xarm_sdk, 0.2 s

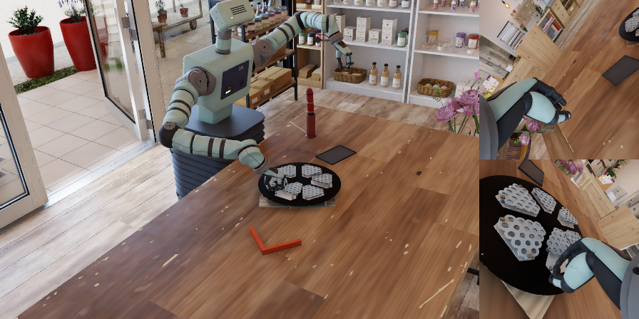R 541 -330 40, -1 -2 -100, 74 68 -2, 0, tips 15 31 90, 16 45 92, 5 37 55. L 469 332 295, 0 0 -100, -98 18 0, 10, tips 13 -27 105, 18 -51 105, 3 -50 105. Base. Camera 1396 -1573 1007, -55 68 -48, 80 60 -7
right.set_servo_cartesian([540.7, -329.6, 39.6, -178.6, 0.4, 132.5])
right.set_gripper_position(0)
right.move_thumb(15.1, 31.4, 90.3)
right.move_index(15.7, 45.4, 91.5)
right.move_middle(5.4, 37.2, 55.5)
left.set_servo_cartesian([468.8, 332.1, 295.4, -180.0, 0.3, -100.2])
left.set_gripper_position(109)
left.move_thumb(12.9, -27.5, 104.9)
left.move_index(17.9, -50.6, 105.3)
left.move_middle(3.4, -50.3, 105.1)
base.move(0.0, 0.0, 0.0)

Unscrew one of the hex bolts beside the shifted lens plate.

right.set_servo_cartesian([539.5, -329.3, 38.1, -178.3, -0.1, 146.0])
right.set_gripper_position(2)
right.move_thumb(14.9, 33.5, 89.0)
right.move_index(16.7, 42.1, 89.6)
right.move_middle(5.4, 37.3, 55.4)
left.set_servo_cartesian([468.8, 331.9, 295.5, -180.0, 0.2, -100.2])
left.set_gripper_position(108)
left.move_thumb(12.8, -27.6, 104.9)
left.move_index(18.1, -51.0, 105.0)
left.move_middle(3.4, -50.4, 105.2)
base.move(0.0, 0.1, 0.0)
